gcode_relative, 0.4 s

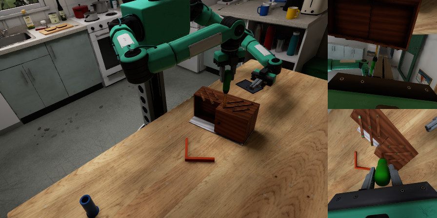R 568 -65 1082, 1 0 -100, 47 88 0, 34. L 592 134 949, 0 -99 -14, 100 0 0, 2. Base. Camera 1002 -740 1544, -63 47 -61, 65 75 -10

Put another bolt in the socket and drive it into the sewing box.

T1 G91 G1 X-0.4 Y-0.2 Z-0.3 A0.0 B0.0 C0.0 S0.4
T2 G91 G1 X0.0 Y0.0 Z0.0 A0.0 B0.0 C0.0 S0.0
